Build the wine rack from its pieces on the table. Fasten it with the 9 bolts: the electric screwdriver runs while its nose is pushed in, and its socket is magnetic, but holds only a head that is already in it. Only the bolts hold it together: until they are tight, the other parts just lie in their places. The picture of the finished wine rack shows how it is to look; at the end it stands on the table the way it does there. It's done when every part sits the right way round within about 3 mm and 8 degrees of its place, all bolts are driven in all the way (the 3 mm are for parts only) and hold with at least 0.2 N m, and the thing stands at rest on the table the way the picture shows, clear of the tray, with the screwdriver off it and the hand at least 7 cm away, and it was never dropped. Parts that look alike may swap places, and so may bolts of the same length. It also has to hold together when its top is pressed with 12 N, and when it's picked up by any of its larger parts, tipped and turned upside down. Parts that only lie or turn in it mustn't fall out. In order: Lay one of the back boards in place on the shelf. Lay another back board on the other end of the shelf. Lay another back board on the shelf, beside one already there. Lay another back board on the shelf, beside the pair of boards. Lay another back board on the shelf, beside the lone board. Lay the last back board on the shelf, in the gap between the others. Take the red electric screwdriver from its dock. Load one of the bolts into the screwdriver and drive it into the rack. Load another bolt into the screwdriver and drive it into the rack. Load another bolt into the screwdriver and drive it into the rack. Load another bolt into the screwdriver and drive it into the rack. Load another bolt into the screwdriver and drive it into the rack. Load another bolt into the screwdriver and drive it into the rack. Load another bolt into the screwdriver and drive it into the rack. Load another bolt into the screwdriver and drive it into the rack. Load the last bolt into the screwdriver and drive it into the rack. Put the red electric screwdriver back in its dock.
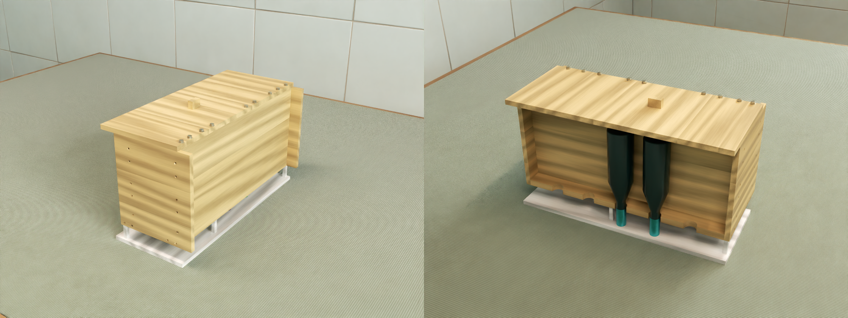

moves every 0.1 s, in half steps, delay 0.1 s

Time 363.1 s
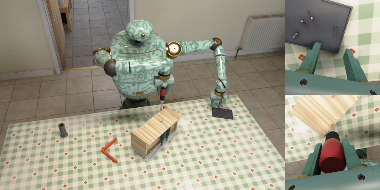C542 R535749526501600500402500481036e460698523 L636820570498600501401498516044e631722630

hold
hold
hold
R500508500
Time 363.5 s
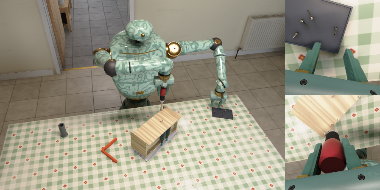C542 R535749526500600500402500481036e460698523 L636820570498600501401498516044e631722630

hold
hold
hold
hold
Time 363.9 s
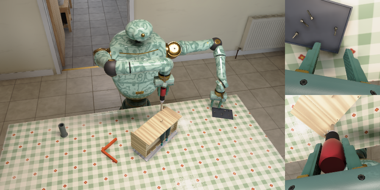C542 R535749526500600500402500481036e460698523 L636820570498600501401498516044e631722630

R499508499
hold
hold
hold
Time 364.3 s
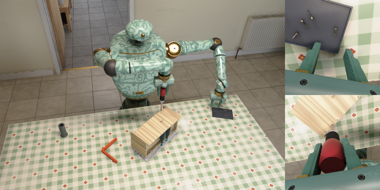C542 R535749526501600500402501481036e460698523 L636820570498600501401498516044e631722630

R500508500
L500500500500500500480
L499504493
L497512484500500500476
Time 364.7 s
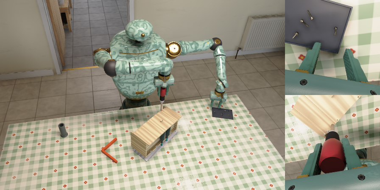C542 R535749526500600500402500481036e460698523 L637821570498600501401498516024e631723629

L496518480
L497518479
R500508500 L495516483
L496514490
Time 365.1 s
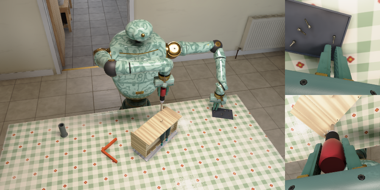C542 R535749526500600500402500480036e460698523 L636824566498600501401498516008e632727625

L499514496
L500512500
L501508501
hold
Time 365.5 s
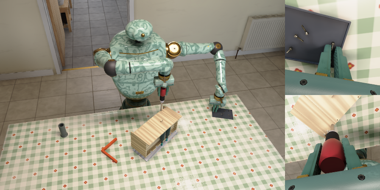C542 R535749526501600500402500481036e460698523 L635826565498600501401498516008e632728624

hold
hold
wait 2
L501498501
L503488503500500500522
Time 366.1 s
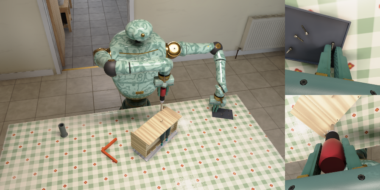C542 R535749526501600500402500481036e460698523 L635826565498600501401498516008e632728624

L505478512
L504472520500500500532
L503478521
L503486519
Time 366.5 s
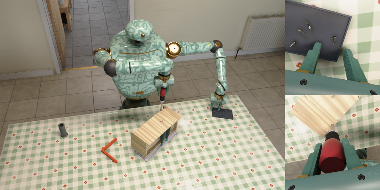C542 R535749526500600500402500481036e460698523 L636822568498600501401498516044e631724628

L501492513
hold
hold
hold
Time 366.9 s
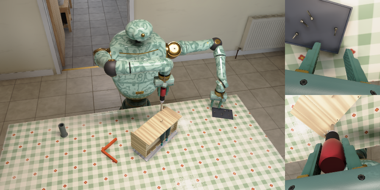C542 R535749526500600500402500481036e460698523 L636820570498600501401498516044e631722630

hold
hold
hold
hold
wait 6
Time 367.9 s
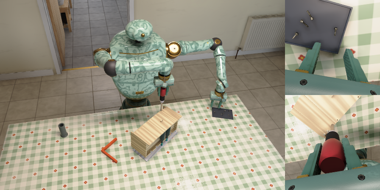C542 R535749526500600500402500481036e460698523 L636820570498600501401498516044e631722630

hold
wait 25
L500502497500500500480
L499508490
L497514481500500500482
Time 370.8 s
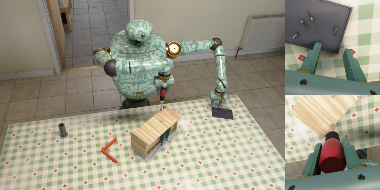C542 R535749526500600500402500481036e460698523 L636821569498600501401498516024e631723629

L496518480
L495520483
L497518487
L499514493
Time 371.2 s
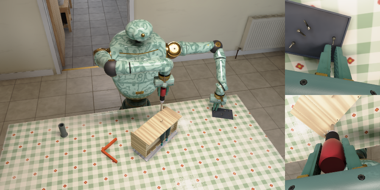C542 R535749526500600500402500481036e460698523 L636825565498600501401498516008e632727625

L499512499
L499510499
L499508499
hold
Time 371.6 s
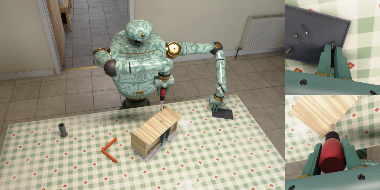C542 R535749526501600499402501481036e460698523 L635826565498600501401498516008e632728624

hold
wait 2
L500506500
L499498501
L500488506500500500522
